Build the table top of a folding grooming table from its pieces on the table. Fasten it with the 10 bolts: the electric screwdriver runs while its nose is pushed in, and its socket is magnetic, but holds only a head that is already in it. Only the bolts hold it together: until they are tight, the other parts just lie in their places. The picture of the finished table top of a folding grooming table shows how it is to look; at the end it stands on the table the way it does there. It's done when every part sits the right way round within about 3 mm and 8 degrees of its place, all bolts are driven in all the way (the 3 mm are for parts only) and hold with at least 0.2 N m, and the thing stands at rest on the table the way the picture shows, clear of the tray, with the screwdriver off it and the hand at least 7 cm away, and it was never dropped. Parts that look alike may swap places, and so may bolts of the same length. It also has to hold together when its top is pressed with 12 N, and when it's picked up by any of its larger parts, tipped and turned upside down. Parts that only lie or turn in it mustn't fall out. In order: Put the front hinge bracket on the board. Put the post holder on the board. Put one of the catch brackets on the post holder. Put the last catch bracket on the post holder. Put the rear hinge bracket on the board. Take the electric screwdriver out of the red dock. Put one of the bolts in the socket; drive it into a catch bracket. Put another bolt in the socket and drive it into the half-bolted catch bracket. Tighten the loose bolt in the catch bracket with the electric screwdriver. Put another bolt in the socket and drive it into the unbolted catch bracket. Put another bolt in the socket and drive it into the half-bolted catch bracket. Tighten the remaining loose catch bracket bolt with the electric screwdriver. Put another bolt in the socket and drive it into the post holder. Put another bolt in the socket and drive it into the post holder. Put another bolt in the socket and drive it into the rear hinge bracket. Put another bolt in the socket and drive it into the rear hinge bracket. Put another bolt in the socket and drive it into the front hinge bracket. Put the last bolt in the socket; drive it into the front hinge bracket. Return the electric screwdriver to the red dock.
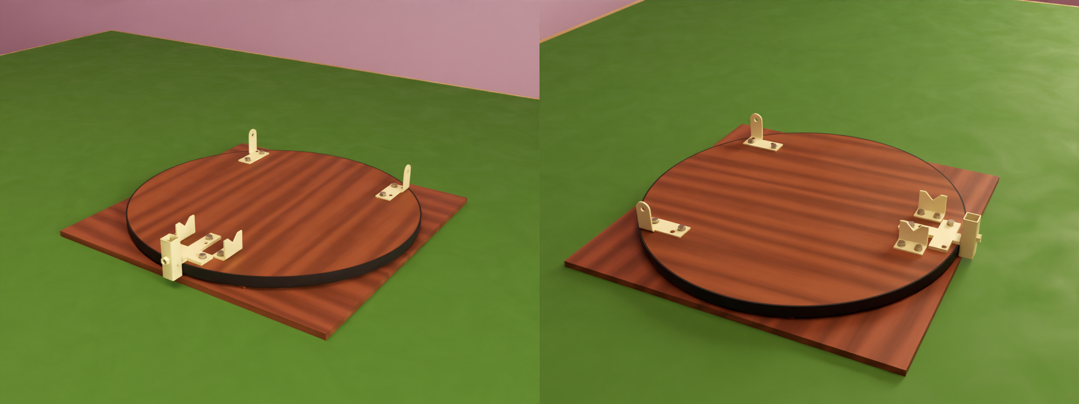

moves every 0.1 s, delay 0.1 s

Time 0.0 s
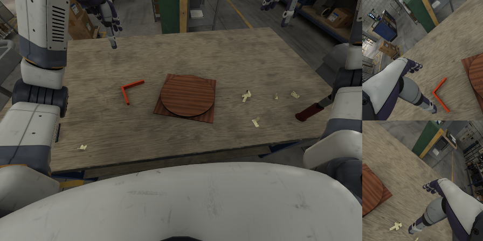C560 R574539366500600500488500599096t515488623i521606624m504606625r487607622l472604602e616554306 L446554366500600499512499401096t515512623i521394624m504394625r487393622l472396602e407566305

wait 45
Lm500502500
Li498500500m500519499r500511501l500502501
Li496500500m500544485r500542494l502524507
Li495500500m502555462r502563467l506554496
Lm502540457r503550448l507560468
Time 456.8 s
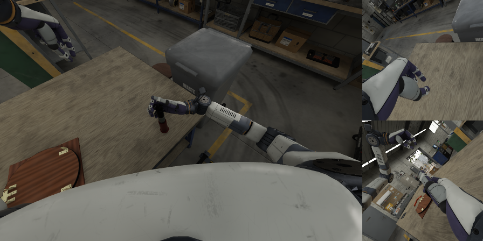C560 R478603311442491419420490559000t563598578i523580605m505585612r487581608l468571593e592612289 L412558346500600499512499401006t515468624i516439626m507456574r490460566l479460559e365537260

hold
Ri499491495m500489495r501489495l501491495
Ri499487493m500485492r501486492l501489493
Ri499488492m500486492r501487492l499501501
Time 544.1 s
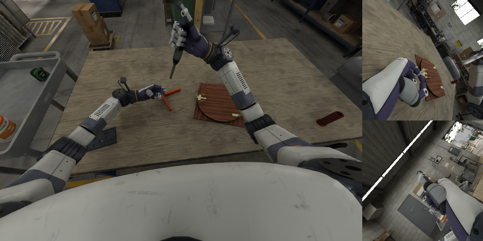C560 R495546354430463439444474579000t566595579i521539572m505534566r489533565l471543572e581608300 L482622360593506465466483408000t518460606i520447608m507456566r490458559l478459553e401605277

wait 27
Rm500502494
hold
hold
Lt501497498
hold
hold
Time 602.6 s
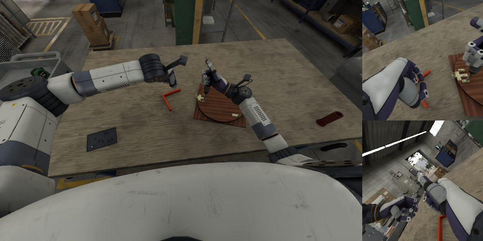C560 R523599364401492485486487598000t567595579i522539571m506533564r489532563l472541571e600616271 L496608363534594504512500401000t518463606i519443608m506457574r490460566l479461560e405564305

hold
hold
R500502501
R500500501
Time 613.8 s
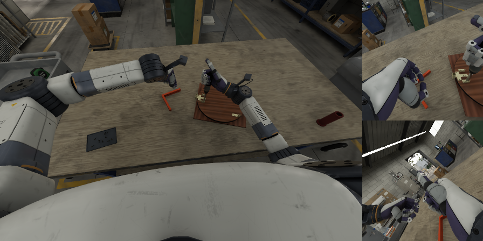C560 R523598364402491485486487598000t567595579i522538570m506533564r489532563l472541571e600616270 L496608362534594504512500401000t518463606i519443608m506457574r490460566l479461560e404564304

hold
hold
hold
hold
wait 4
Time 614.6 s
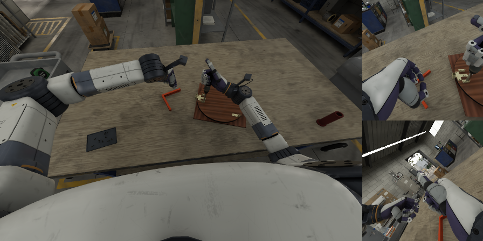C560 R523598364402491485486487598000t567595579i522538570m506533564r489532563l472541571e600616270 L496608362534594504512500401000t518463606i519443608m506457574r490460566l479461560e404564304

hold
hold
hold
hold
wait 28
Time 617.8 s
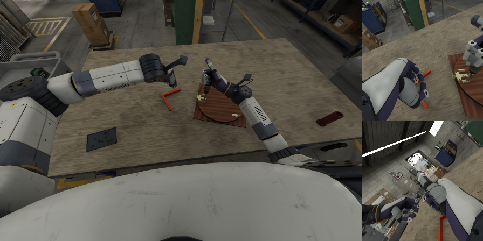C560 R522598364402491485486487598000t567595579i522538570m506533564r489532563l472541571e600616270 L496608362534594504512500401000t518463606i519443608m506457574r490460566l479461560e404564304

hold
hold
hold
hold
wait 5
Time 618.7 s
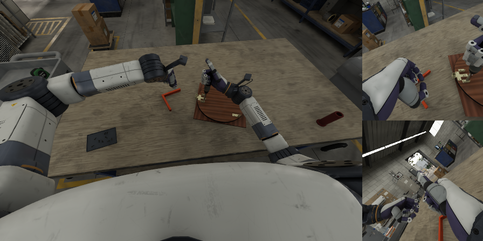C560 R522598364402491485486487598000t567595579i522538570m506533564r489532563l472541571e600616270 L496608362534594504512500401000t518463606i519443608m506457574r490460566l479461560e404564304

hold
hold
hold
hold
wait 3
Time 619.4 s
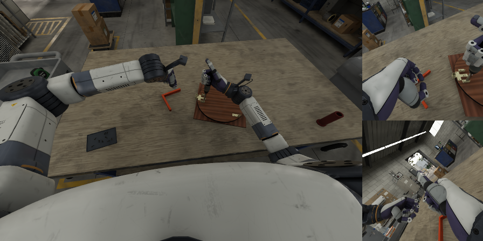C560 R523598364402491485486487598000t567595579i522538570m506533564r489532563l472541571e600616270 L496608362534594504512500401000t518463606i519443608m506457574r490460566l479461560e404564304

hold
hold
hold
hold
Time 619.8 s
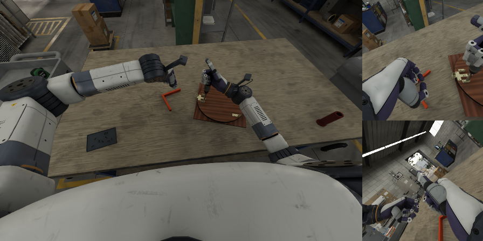C560 R523598364402491485486487598000t567595579i522538570m506533564r489532563l472541571e600616270 L496608362534594504512500401000t518463606i519443608m506457574r490460566l479461560e404564304

hold
hold
hold
hold
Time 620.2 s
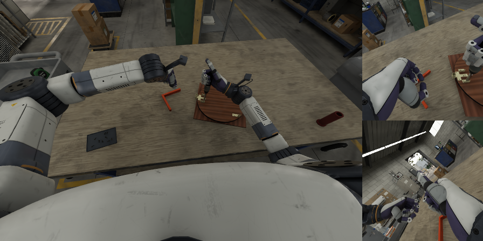C560 R522598364402491485486487598000t567595579i522538570m506533564r489532563l472541571e600616270 L496608362534594504512500401000t518463606i519443608m506457574r490460566l479461560e404564304

hold
hold
hold
hold
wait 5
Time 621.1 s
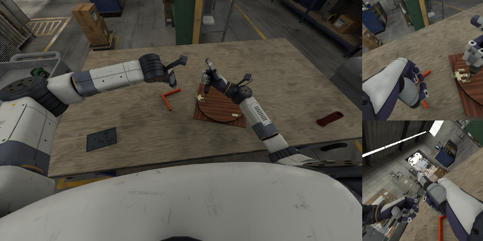C560 R523598364402491485486487598000t567595579i522538570m506533564r489532563l472541571e600616270 L496608362534594504512500401000t518463606i519443608m506457574r490460566l479461560e404564304

hold
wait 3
R500498500
R500497500
R500495499l500500497
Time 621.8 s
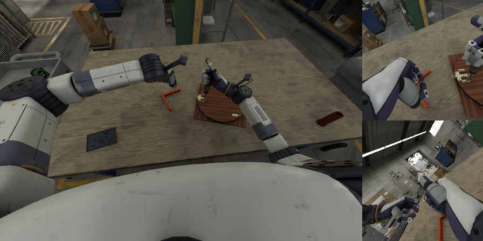C560 R523598364402491485486488598000t567595579i522538570m506533564r489532563l472541571e600616270 L496608362534594504512500401000t518463606i519443608m506457574r490460566l479461560e404564304

R500486499
R500476500
R500466500e518484510
R501460500
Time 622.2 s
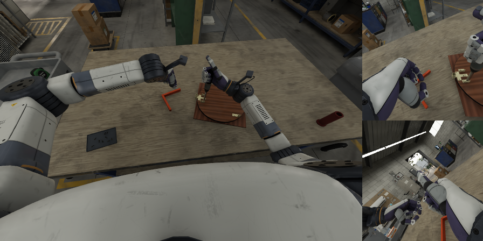C560 R522593364402490485486488598000t567595579i522538570m506533563r489531563l472540571e602615272 L496608363534594504512500401000t518463606i519443608m506457574r490460566l479461560e404564304

R501460500
R501463500
R500470499
R500477499
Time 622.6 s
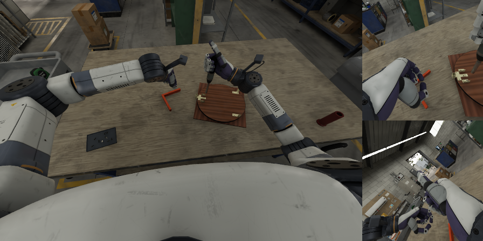C560 R523577364402491485487488598000t567595579i522538570m506533563r489531562l472540571e609607276 L496608362534594504512500401000t518463606i519443608m506457574r490460566l479461560e404564304

R500486499
hold
hold
hold
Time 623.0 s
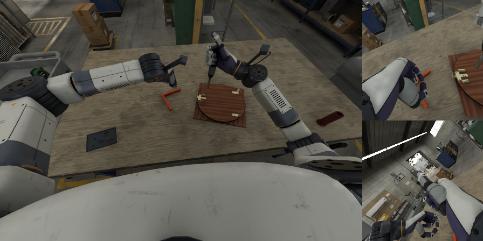C560 R523571364402491485486488598000t567595579i522538570m506533563r489531562l472540571e612603278 L496608362534594504512500401000t518463606i519443608m506457574r490460566l479461560e404564304

hold
R500499500
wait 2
L498501500500501501500
L494502500499501502500
L489505500498502504500
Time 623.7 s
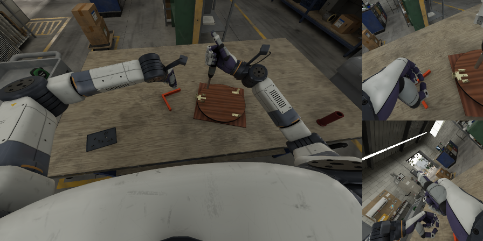C560 R523571364402491485487488598000t567595579i522538570m506533563r489531562l472540571e612603278 L496608362533594503511500401000t518463606i519443608m506457574r490460566l479461560e404564304

L484507499497503506500
L479509498496504507500e492502494
Re503496501 L474510498495505508500
L470513496493507510500e489505492
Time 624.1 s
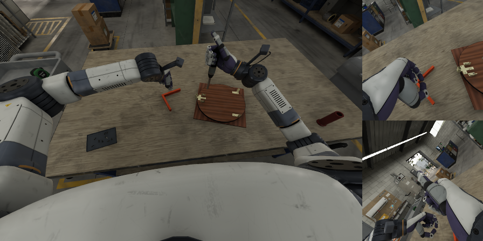C560 R523571364402491485487488598000t567595579i522538570m506533563r489531562l472540571e612603278 L489611362526597498508496400000t518463606i519443608m506457574r490460566l479461560e402564303

L466514495492508511500
L463514493491510511500e486505489
L459514490490512511500
L456515487489514510500e483506485
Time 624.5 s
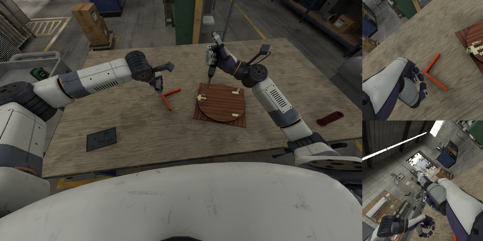C560 R523571364402491485487488598000t567595579i522538570m506533563r489531562l472540571e612602278 L475616360511598486498486401000t518463606i519443608m506457574r490460566l479461560e396565299

L454514485488515510500
L453514482487516509500e483505483
L452512480486519507500
L452511477485521504500e481505480
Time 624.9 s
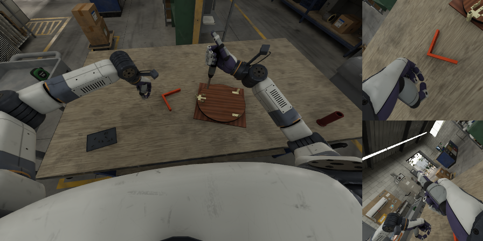C560 R523571364402491485487488598000t567595579i522538570m506533563r489531562l472540571e612603278 L456622353493595470480469407000t518463606i519443608m506457574r490460566l479461560e389567293

L453508476486521502500
Rl500500497 L453507474486522500500
L454503474488523498500e483501478
L455502473488525495500
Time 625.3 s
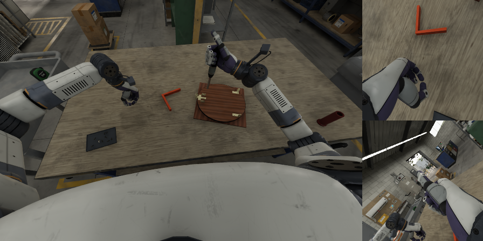C560 R523570364402491485487488598000t567595579i522538570m506533563r489531562l472540571e613602278 L436625343478587456456451425000t518463606i519443608m506457574r490460566l479461560e381567284

L457500473489525492500
L460499474491524490500
L462498474493524489500
L465496475495523487500
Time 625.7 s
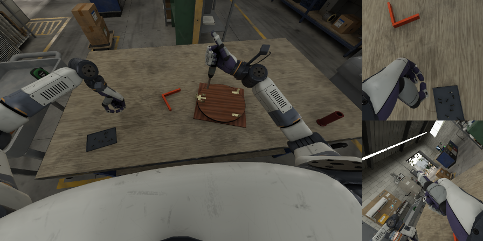C560 R523571364402491485487488598000t567595579i522538570m506533563r489531562l472540571e613602278 L418626332470583452429447453000t518463606i519443608m506457574r490460566l479461560e374568275

Ri500500495 L467494476497521486500
L470494477499520485500
L473494480500519485500
L475493481501518485500
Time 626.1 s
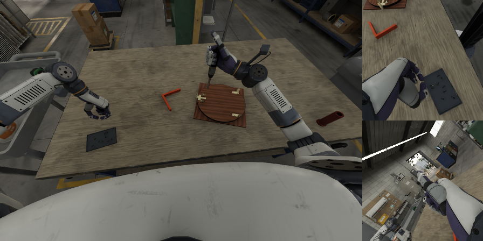C560 R523571364402491485487488598000t567595579i522538570m506533563r489531562l472540571e613602278 L404624322473586457410462480000t518463606i519443608m506457574r490460566l479461560e369566265

Rl500500497 L478492483503517485500
L480493485504514486500
L482493486505513487500
L485493488505511488500
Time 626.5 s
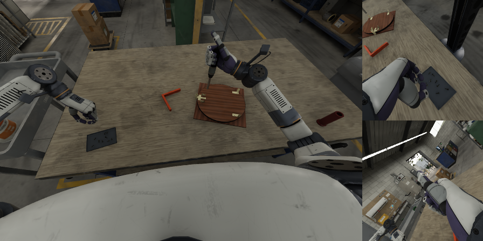C560 R523571364402491485487488598000t567595579i522538570m506533563r489531562l472540571e612602278 L395621316483592466402482502000t518463606i519443608m506457574r490460566l479461560e366565257

L488494490504509490500
L490494492504508492500
L492495493504506493500
L494496495503504495500
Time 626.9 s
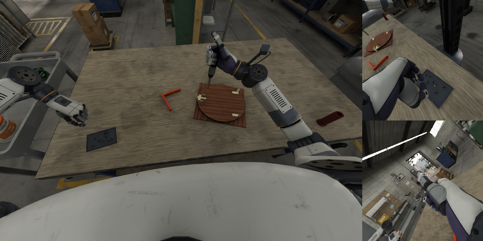C560 R523571364402491485487488598000t567595579i522538570m506533563r489531562l472540571e613602278 L391618312493596474401496515000t518463606i519443608m506457574r490460566l479461560e364563252

L496498497502503497500
hold
hold
hold
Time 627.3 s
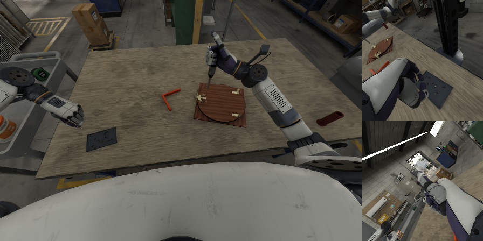C560 R523571364402491485487488598000t567595579i522538570m506533563r489531562l472540571e613602278 L389617310497597478402501520000t518463606i519443608m506457574r490460566l479461560e363563251

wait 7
L500502500
L500512502
L501525504
L502536507
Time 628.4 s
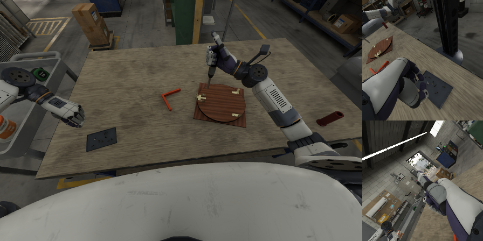C560 R523571364402491485487488598000t567595579i522538570m506533563r489531562l472540571e612602278 L389618311497597477402501519000t518463606i519443608m506457574r490460566l479461560e363563251

L501542507
L501541505e506513511
L500536502
L500529501
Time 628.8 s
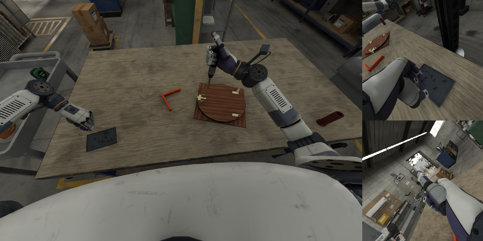C560 R523570364402491485487488598000t567595579i522538570m506533563r489531562l472540571e613602278 L390635313497597477402501519000t518463606i519443608m506457574r490460566l479461560e366569255

L501522500
L500512500
L500504500
hold
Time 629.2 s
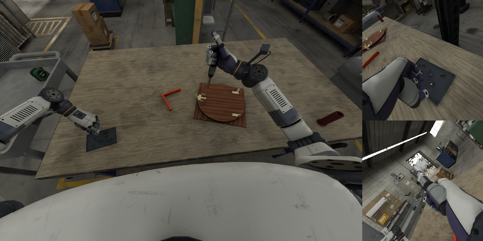C560 R523570364402491485487488598000t567595579i522538570m506533563r489531562l472540571e613602278 L390644314497597477402501519000t518463606i519443608m506457574r490460566l479461560e368573258

hold
hold
hold
hold
L500500500
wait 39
L499503496500502499500
L499508490500504499500
L498513489500504500500
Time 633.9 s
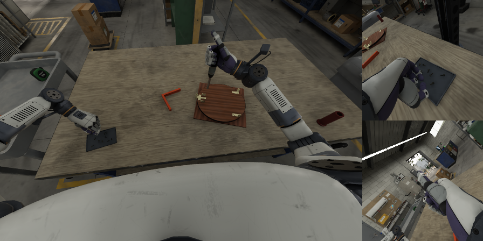C560 R523570364402491485487488598000t567595579i522538570m506533563r489531562l472540571e613602278 L390644313497597477402502520000t518463606i519443608m506457574r490460566l479461560e368573257

L499515493
L499512497500501500500
hold
L500501500
